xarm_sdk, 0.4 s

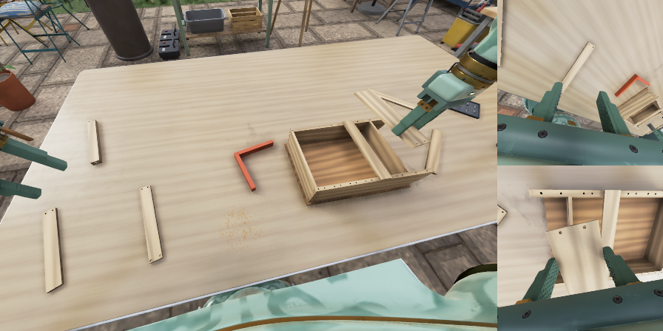R 423 -452 150, 2 17 -99, -19 97 16, 66. L 416 293 192, 0 -42 -91, 53 -77 35, 52. Base. Head -12 57. Camera 198 -15 459, 53 -11 -84, -21 -98 0
right.set_servo_cartesian([423.2, -451.7, 150.4, 170.6, 2.7, -169.3])
right.set_gripper_position(512)
left.set_servo_cartesian([415.8, 293.1, 192.3, 158.7, 12.8, 29.4])
left.set_gripper_position(401)
base.move(0.0, 0.0, 0.0)
head.move(-12.0, 56.9)

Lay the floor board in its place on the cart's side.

right.set_servo_cartesian([380.8, -481.5, 117.5, 180.1, 0.1, -181.8])
right.set_gripper_position(436)
left.set_servo_cartesian([412.3, 374.0, 133.7, 170.6, 5.1, 25.5])
left.set_gripper_position(394)
